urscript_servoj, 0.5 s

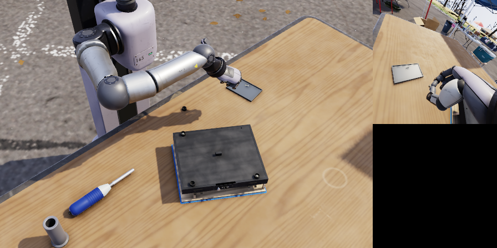R joints 102 24 86 113 -97 -52 58, 388 151 880, -24 19 -95, 72 69 -5, 0, tips 15 33 90, 16 43 92, 6 37 55, -9 35 50. Torso joints 635. Base. Camera 996 -585 1788, -48 43 -77, 66 75 1
servoj([1.7749, 0.4145, 1.5054, 1.9795, -1.6908, -0.9079, 1.0195])
rq_move(255)
set_thumb([0.015, 0.033, 0.090])
set_index([0.016, 0.043, 0.092])
set_middle([0.006, 0.037, 0.055])
set_ring([-0.009, 0.035, 0.050])
set_torso([0.635])
set_base([0.000, 0.000, 0.0000])

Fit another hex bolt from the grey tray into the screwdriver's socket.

servoj([1.7742, 0.4187, 1.5056, 1.9807, -1.6889, -0.9065, 1.0155])
set_thumb([0.015, 0.035, 0.089])
set_index([0.017, 0.041, 0.090])
set_base([-0.001, 0.002, 0.0001])
